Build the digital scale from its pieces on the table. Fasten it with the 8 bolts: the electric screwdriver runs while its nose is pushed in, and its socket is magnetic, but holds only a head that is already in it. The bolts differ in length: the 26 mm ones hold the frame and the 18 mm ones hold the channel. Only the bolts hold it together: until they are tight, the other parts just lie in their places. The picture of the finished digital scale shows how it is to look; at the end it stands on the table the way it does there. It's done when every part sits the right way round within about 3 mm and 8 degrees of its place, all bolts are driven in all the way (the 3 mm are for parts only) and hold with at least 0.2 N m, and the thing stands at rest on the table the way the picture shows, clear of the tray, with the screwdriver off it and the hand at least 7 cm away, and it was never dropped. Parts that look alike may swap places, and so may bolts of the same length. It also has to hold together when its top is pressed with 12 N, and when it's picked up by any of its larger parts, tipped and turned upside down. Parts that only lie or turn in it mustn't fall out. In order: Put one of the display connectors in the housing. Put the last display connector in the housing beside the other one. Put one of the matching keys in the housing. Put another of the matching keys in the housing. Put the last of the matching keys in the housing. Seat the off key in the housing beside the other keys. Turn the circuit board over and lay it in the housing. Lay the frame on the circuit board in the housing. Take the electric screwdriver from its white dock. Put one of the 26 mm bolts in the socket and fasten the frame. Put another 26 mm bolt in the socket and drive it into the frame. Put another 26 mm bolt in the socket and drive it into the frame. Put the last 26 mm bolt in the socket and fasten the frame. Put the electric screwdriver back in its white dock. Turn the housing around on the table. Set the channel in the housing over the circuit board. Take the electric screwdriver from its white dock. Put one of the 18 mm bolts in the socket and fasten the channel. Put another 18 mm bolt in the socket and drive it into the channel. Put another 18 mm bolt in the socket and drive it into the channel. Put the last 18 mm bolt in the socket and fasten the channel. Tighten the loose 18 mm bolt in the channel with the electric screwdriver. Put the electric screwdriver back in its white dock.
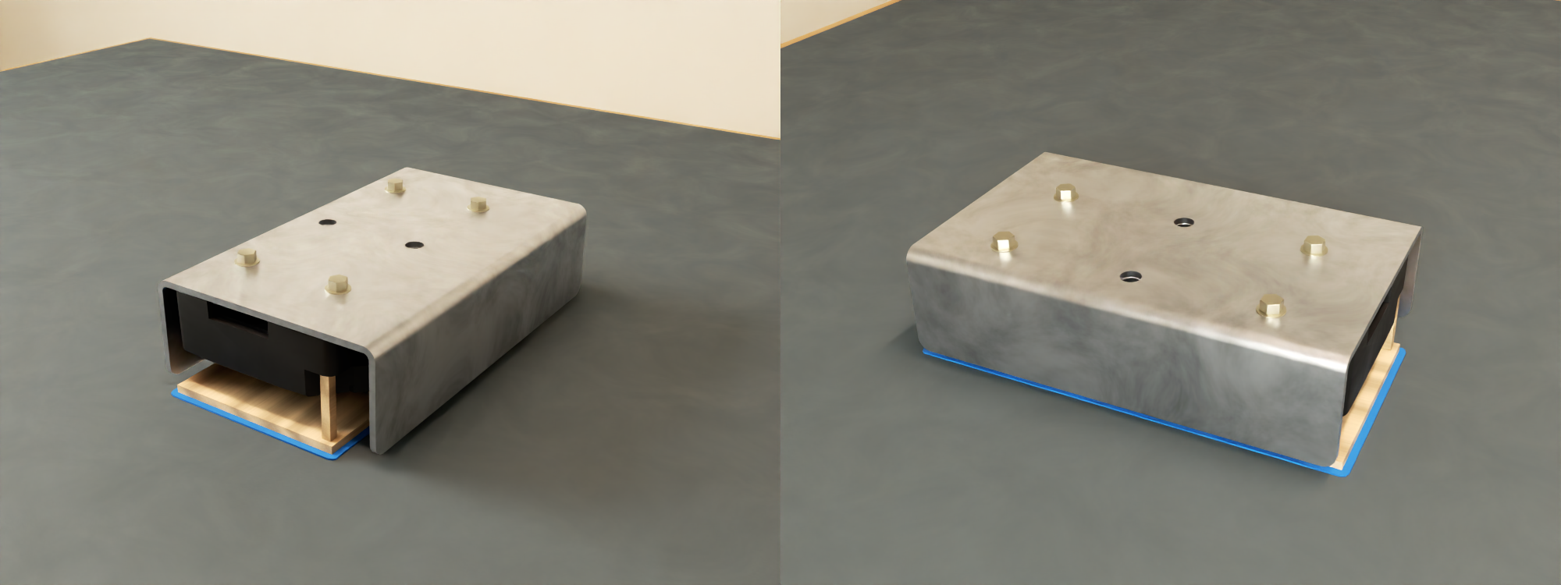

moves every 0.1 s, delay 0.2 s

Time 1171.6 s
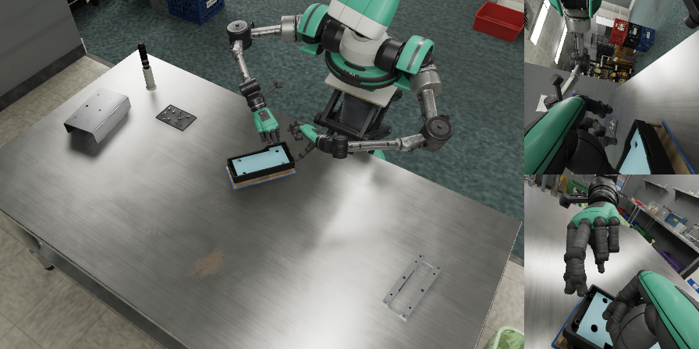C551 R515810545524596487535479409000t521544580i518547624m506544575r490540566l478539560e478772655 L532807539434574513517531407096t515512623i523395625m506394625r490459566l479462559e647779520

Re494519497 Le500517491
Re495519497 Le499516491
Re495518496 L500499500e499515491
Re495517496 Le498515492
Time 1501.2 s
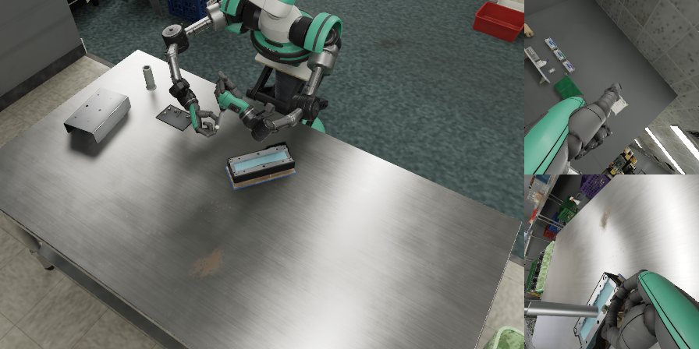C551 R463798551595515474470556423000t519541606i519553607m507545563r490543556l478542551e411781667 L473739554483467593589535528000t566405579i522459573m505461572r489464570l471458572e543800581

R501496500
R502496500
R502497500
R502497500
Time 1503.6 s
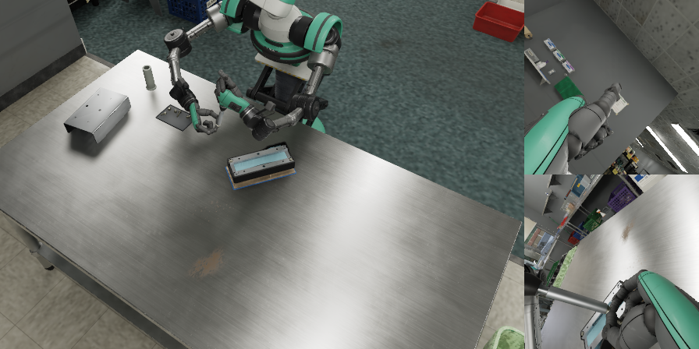C551 R464794549596513477473533410000t518541606i520553608m507545563r490543556l478542551e413787667 L473738554483469594589536528000t566405579i522459573m505461572r489464570l471458572e543799581

R501499501502501500500t502506496i500493496m500499503l500499502
R500499501t503504498i501496498m500500503r500500502l500499502
Rm500500503r500499502l500499502
Rr500499502l501500502
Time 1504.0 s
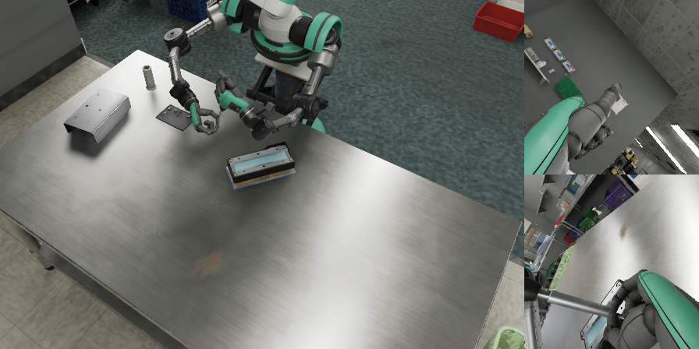C551 R464794549596513476473536411000t517541606i520553608m506544567r490542559l478540554e412786667 L473738554483468593589535528000t566405579i521459573m505461572r489464570l471458572e543800581

Rm500500502
Rr500500501l500500501
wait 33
Ri500497498
R500499500t501501499i500499499
R499501501t500499500i501500500
R493501503i500501500
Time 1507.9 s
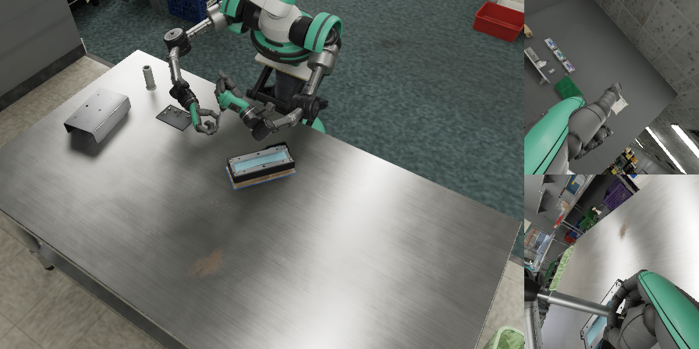C551 R464794549596513476473536411000t516541606i519554608m506544570r490541562l478540556e413786667 L473738554483468593589535528000t566405579i521459573m505461572r489464570l471458572e543800581

R486499504t501498500i500502500
R478496502501501502500t501497500i500502499
R474496497503501503500t500495500i499504500m500500501r500500501e497489498
R483504482504502504500t501493500i499506500m500500502r500500502l500500502 L501498501
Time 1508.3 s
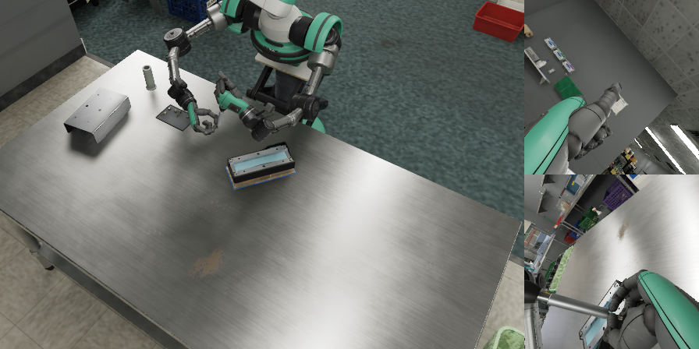C551 R460794550596514476473536411000t516539607i519556608m506544570r490541562l478540556e412786668 L473739554484467593589535528000t566405579i521459572m505461572r489464570l471458572e543800581

R497518466504503506500i499505500m500500502
R508527458504503506500m500500502r500500502 L501501494499498499500
R512531458503503504500m500500502r500499502l501499502 L500506487498494496500
R510524468502502503500 L499511478495490493500
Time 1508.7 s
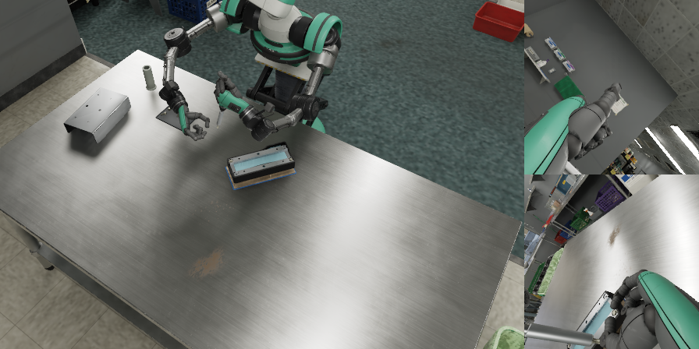C551 R454798540594521474467539414006t517532606i518562608m506544572r490541564l478540558e419784657 L473739554483467593589535529000t566405579i521459572m505461572r489464570l471458572e543800581

R506514482m500500501 L499515471494486491500
R503508489501502502500m500500501r500500501 L499517468493484490500
R503507492 L498517466493483489500
R503506493 L498519467494485490500
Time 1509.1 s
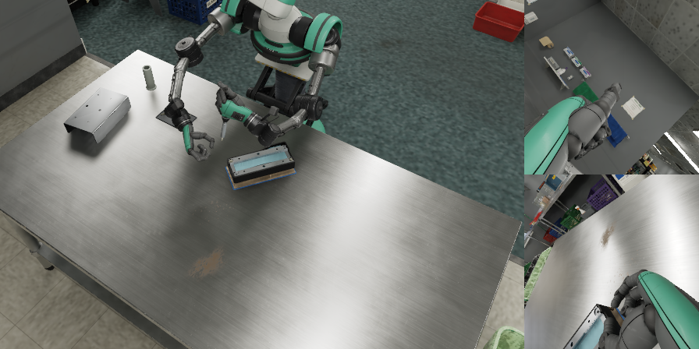C551 R458807528593525473465540415007t517531606i518562608m506544574r490540565l479539559e429785647 L472745543464476590587527542000t566405579i521459572m505461572r489464570l471458572e548796577

R502505494 L499522472494487491500
R502503495 L499521483496491494500
R502502497 L500517494
L500510500499499499500m500499495
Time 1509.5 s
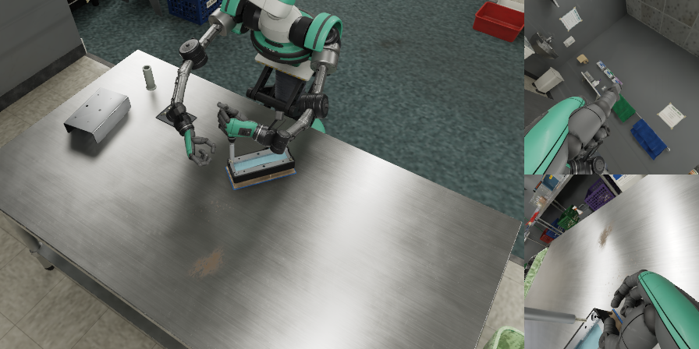C551 R459810525592526472463540416007t517531606i518562608m506544574r490540566l479539559e433785644 L470755529444489582580519557000t566405579i521459572m505461572r489464570l471458572e552794575

hold
R500499500
hold
hold
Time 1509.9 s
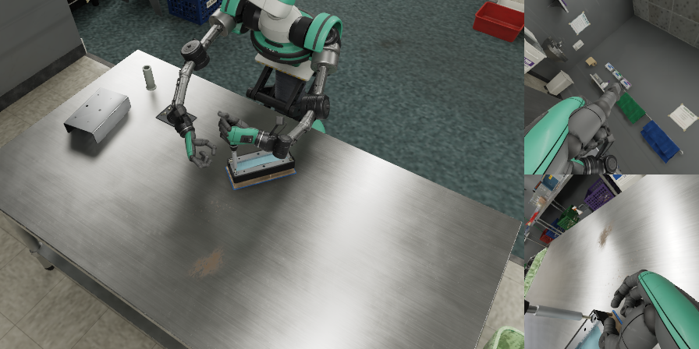C551 R459810524592526472463540416007t517531606i518562608m506544574r490540566l479539559e434785643 L470759528442490581579519558000t566405579i521459572m505461572r489464570l471458572e552795576

hold
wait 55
L504500498500500501500
L508501495502500504500
L510501493503500505500
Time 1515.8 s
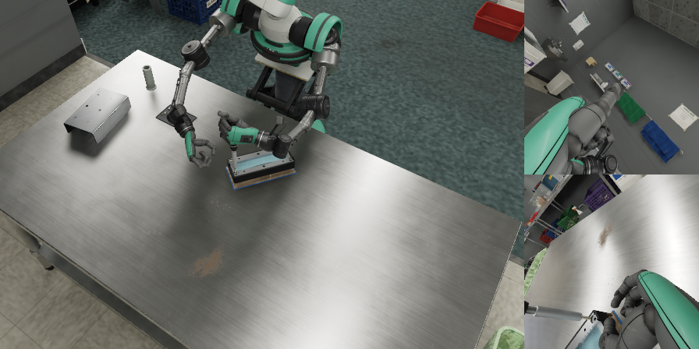C551 R459810524592526472463540416007t517531606i518562608m506544574r490540566l479539559e434785643 L470759528442490581579519558000t566405579i521459572m505461572r489464570l471458572e552795576

L510501494503500505500
L507502496502500504500
L504504498
R500499501 L502503499500500501500
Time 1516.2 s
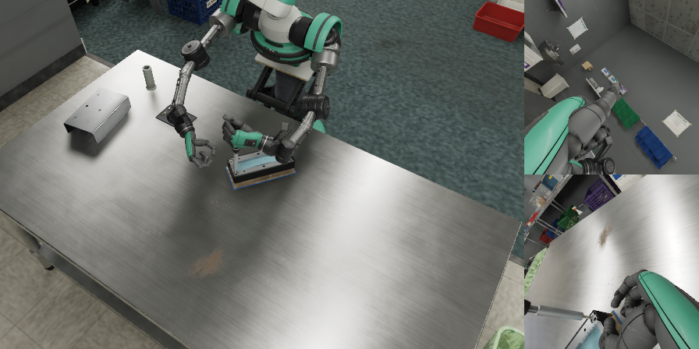C551 R459810524592526472463540416007t517531606i518562608m506544574r490540566l479539559e434785643 L475760525443482580577522560000t566405579i521459572m505461572r489464570l471458572e552796576

L501502500
L500501501
L501500501
L501500501
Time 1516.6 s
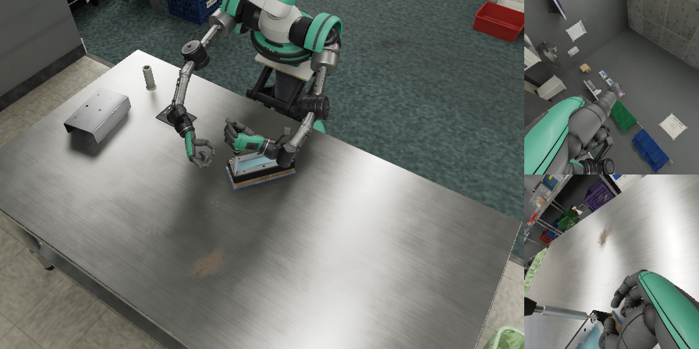C551 R459810524592526472463540416007t517531606i518562608m506544574r490540566l479539559e434785643 L475762525443480580577522560000t566405579i521459572m505461572r489464570l471458572e552796576

L502500500
L502500499
L503500499
L503501499
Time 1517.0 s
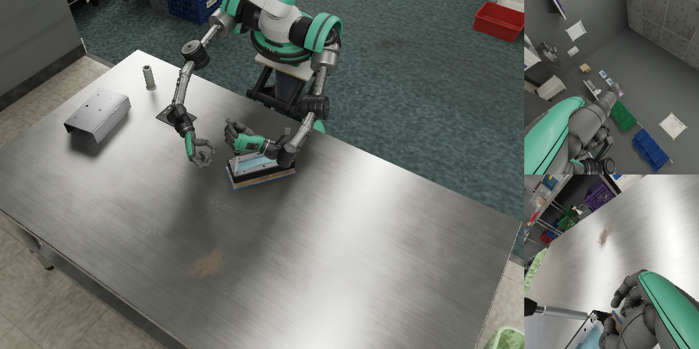C551 R459810524592526472463540416007t517531606i518562608m506544574r490540566l479539559e434785643 L476762525444480580577523560000t566405579i521459572m505461572r489464570l471458572e552796576

L503501499
L501501499499500498500
L499501500
L497498503498500497500
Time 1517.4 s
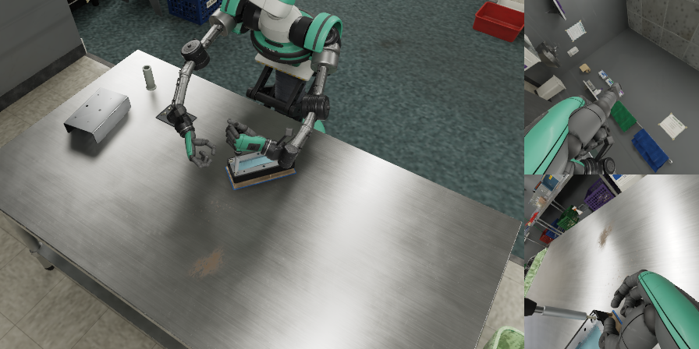C551 R459810524592526472463540416007t517531606i518562608m506544574r490540566l479539559e434785643 L477762524444480580577522560000t566405579i521459572m505461572r489464570l472458572e553796576

L495499505497500496500
L493499506496500495500
L491500507496500495500i501500497
L490501507496500495500
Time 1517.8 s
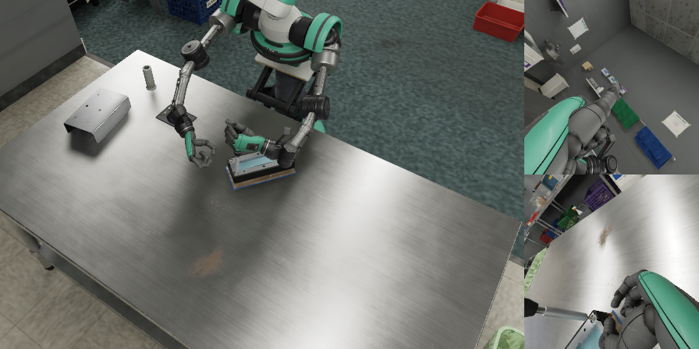C551 R459810524592526472463540416007t517531606i518562608m506544574r490540566l479539559e434785643 L475763525443484581578521559000t566405579i521459572m505461572r489464570l471458572e552796576

L490501507497500495500
L493500504e502498499
L498499502
hold
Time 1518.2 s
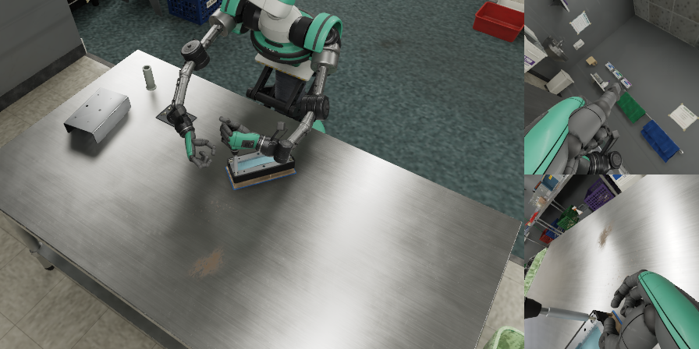C551 R459810524592526472463540416007t517531606i518562608m506544574r490540566l479539559e434785643 L470764528442490581579518558000t566405579i522459572m505461572r489464570l472458572e552796576

hold
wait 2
L500500501
L500503501
L500505501
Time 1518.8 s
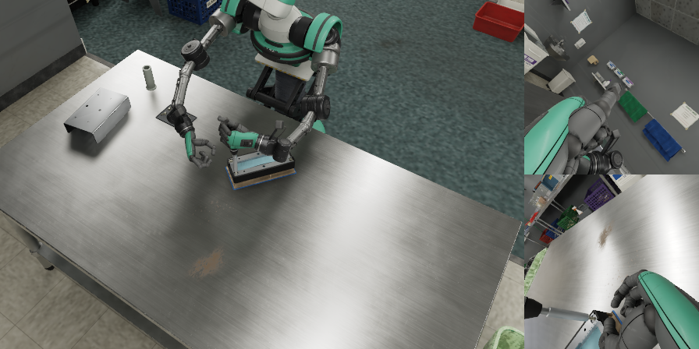C551 R459810524592526472463540416007t517531606i518562608m506544574r490540566l479539559e434785643 L470764528442491581579518558000t566405579i522459572m505461572r489464570l472458572e553796576

L500506501
L500505501
L500504501
L501504501
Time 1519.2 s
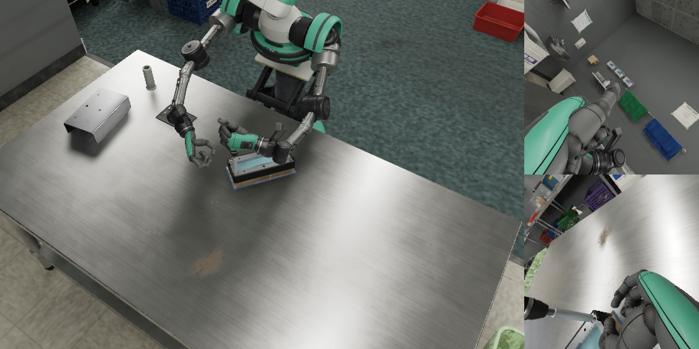C551 R459810524592526472463540416007t517531606i518562608m506544574r490540566l479539559e434785643 L470767528442491581579517558000t566405579i522459572m505461572r489464570l472458572e553797576

L501505501
L500505500499500499500
L499505499
L500505499
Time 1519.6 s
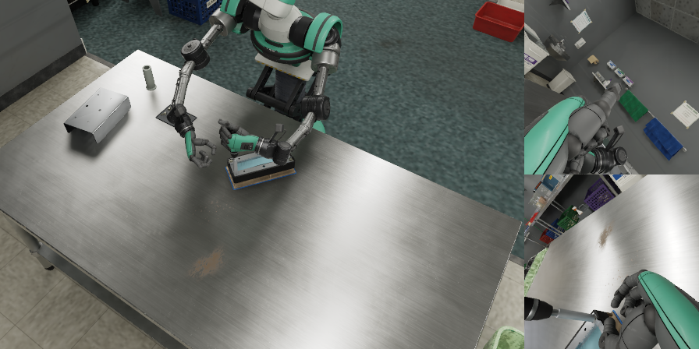C551 R459810524592526472463540416007t517531606i518562608m506544574r490540566l479539559e434785643 L470768528442492581579518558000t566405579i522459572m505461572r489464570l472458572e553797577

L500505499
L500505499
L500506499
hold
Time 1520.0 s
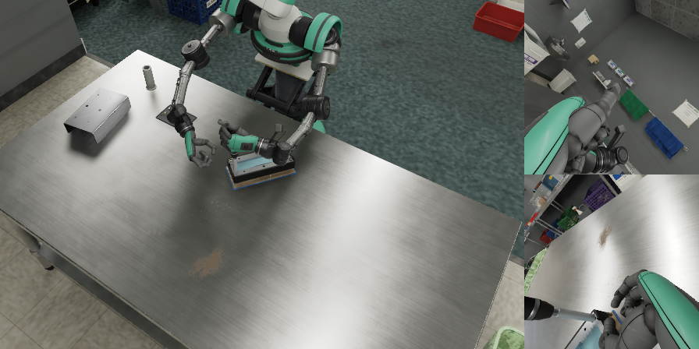C551 R459810524592526472463540416007t517531606i518562608m506544574r490540566l479539559e434785643 L470769528442492581579518558000t566405579i522459572m505461572r489464570l472458572e553797577

hold
L500506499
hold
hold
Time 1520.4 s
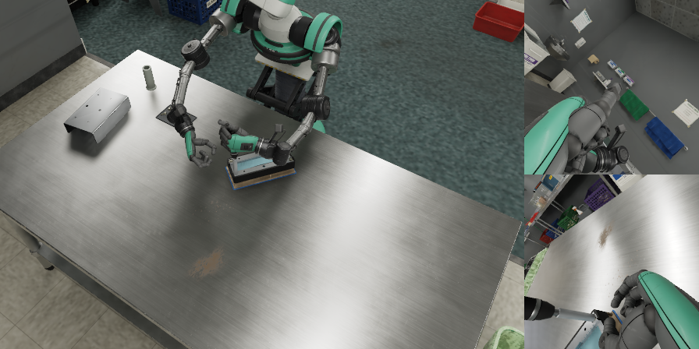C551 R459810524592526472463540416007t517531606i518562608m506544574r490540566l479539559e434785643 L470769529442493581579518558000t566405579i522459572m505461572r489464570l472458572e553798577

L500506498
hold
hold
L500506499
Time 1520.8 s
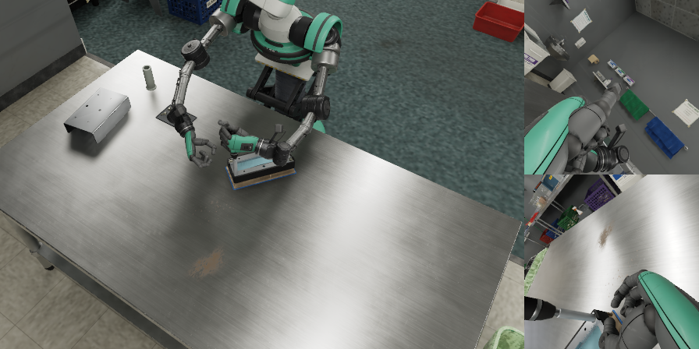C551 R459810524592526472463540416007t517531606i518562608m506544574r490540566l479539559e434785643 L470769529442493581579518558000t566405579i522459572m505461572r489464570l472458572e553798577

hold
L500506498
L500506498
hold
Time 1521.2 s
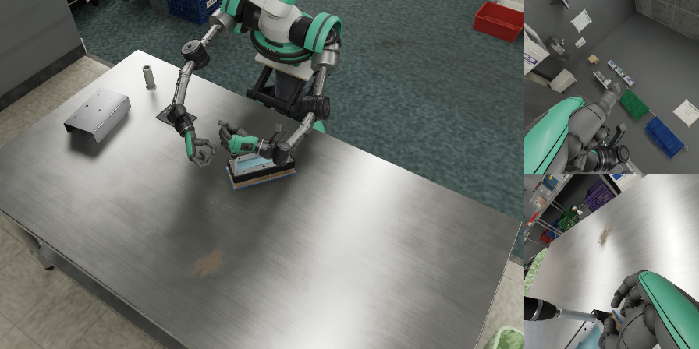C551 R459810524592526472463540416007t517531606i518562608m506544574r490540566l479539559e434785643 L470770529442493581579518558000t566405579i522459572m505461572r489464570l472458572e553798577

L500506499
L500507499
hold
L500506498
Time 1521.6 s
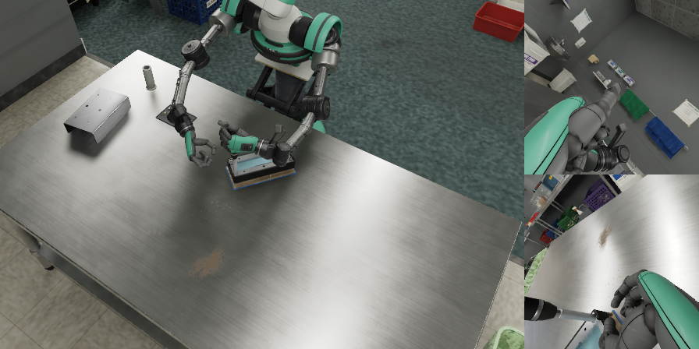C551 R459810524592526472463540416007t517531606i518562608m506544574r490540566l479539559e434785643 L470770529442493581579518558000t566405579i522459572m505461572r489464570l472458572e553798577

hold
L500506498
hold
L500507499
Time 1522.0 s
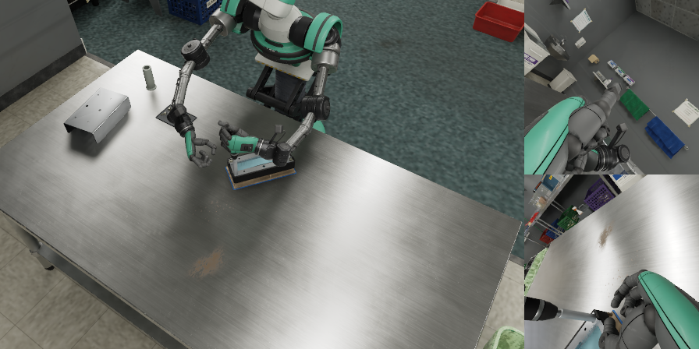C551 R459810524592526472463540416007t517531606i518562608m506544574r490540566l479539559e434785643 L470770529442493581579518558000t566405579i522459572m505461572r489464570l472458572e553798577

hold
L500506498
L500506498
hold
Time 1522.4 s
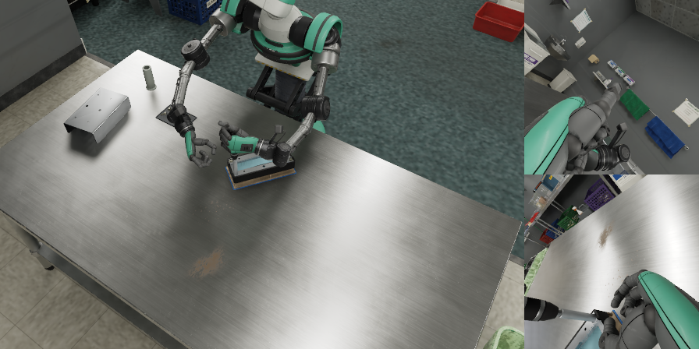C551 R459810524592526472463540416007t517531606i518562608m506544574r490540566l479539559e434785643 L470770529442493581579518558000t566405579i522459572m505461572r489464570l472458572e553798577

L500507498
L500507499501500500500
hold
L500507498
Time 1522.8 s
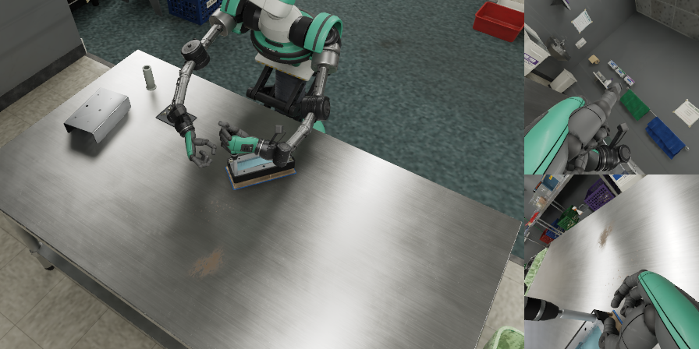C551 R459810524592526472463540416007t517531606i518562608m506544574r490540566l479539559e434785643 L470771529442493581579519558000t567406579i522459572m505461572r489464570l472458573e553798577

hold
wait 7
Le465506515
hold
L499507499
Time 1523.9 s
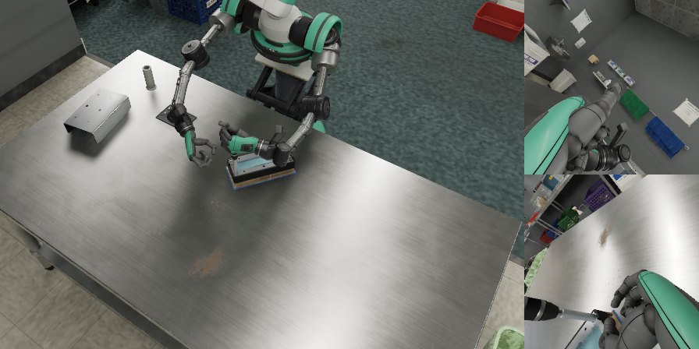C551 R459810524592526472463540416007t517531606i518562608m506544574r490540566l479539559e434785643 L470770529442494581579519558000t567405579i522459572m505461572r489464570l472458573e549799578

L500501499
L500498498
L500496499
L500493500
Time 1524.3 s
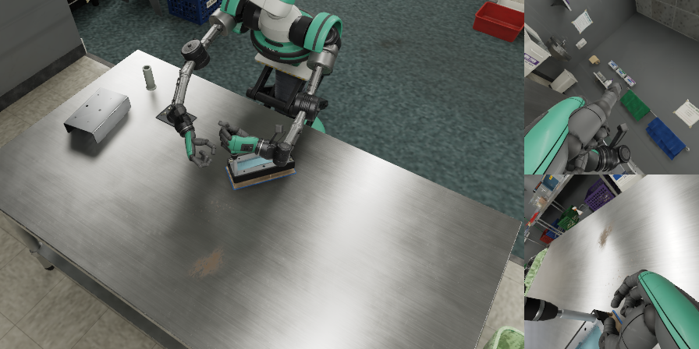C551 R459810524592526472463540416007t517531606i518562608m506544574r490540566l479539559e434785643 L470770528442493581579518559000t567406579i522459572m505461572r489464570l472458573e544799580

L501487500
L501481501
L501482502
L501488501
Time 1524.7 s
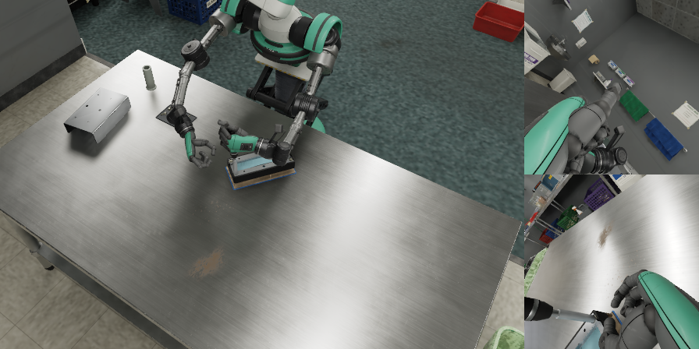C551 R459810524592526472463540416007t517531606i518562608m506544574r490540566l479539559e434785643 L470766528442491581579518558000t567405579i522459572m505461572r489464570l472458572e543797580

hold
L500499500
hold
hold
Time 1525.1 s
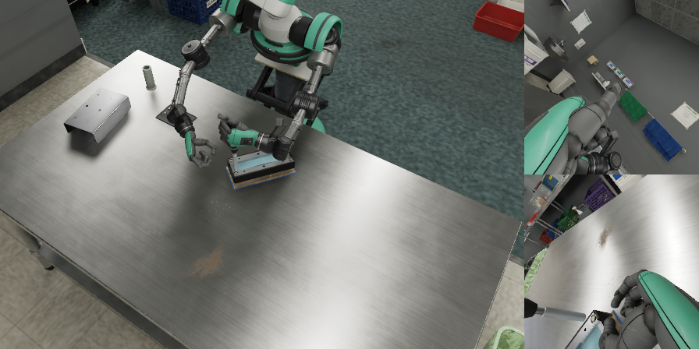C551 R459810524592526472463540416007t517531606i518562608m506544574r490540566l479539559e434785643 L470762528442492581579518558000t567405579i522459572m505461572r489464570l472458572e543796579

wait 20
L500499501
hold
hold
hold
hold
hold
hold
hold
hold
hold
hold
hold
hold
hold
hold
hold
hold
hold
hold
hold
Rt500499502i499502503
Rt501491510i498511512
Rt501476517i497527517
